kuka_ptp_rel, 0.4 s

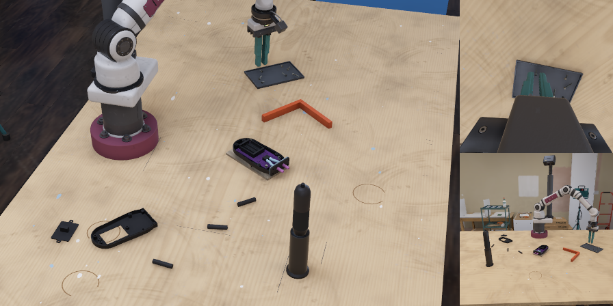R joints -56 53 79 -11 55 -95, 260 412 40, -4 3 -100, 72 70 0, 10. Camera 686 -1460 1160, -21 77 -60, 96 26 -1

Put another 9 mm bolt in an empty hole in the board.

PTP_REL {A1 1.02, A2 1.16, A3 -0.06, A4 0.40, A5 -1.06, A6 -3.96}
